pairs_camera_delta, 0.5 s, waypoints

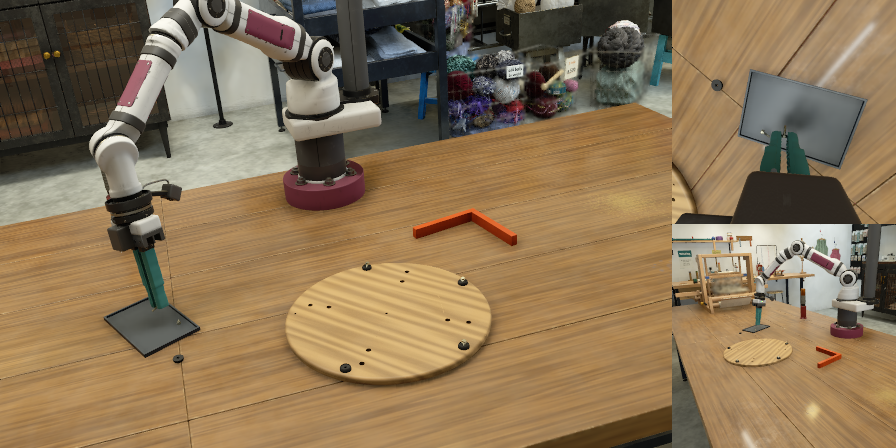R -280 119 1157, 20 94 29, -72 -6 69, 6. Camera 634, -10 -89 -45

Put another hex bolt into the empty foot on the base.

position x=+88 y=+6 z=-73 rotation rx=+1.3 ry=+40.2 rz=-13.3 grip=-6
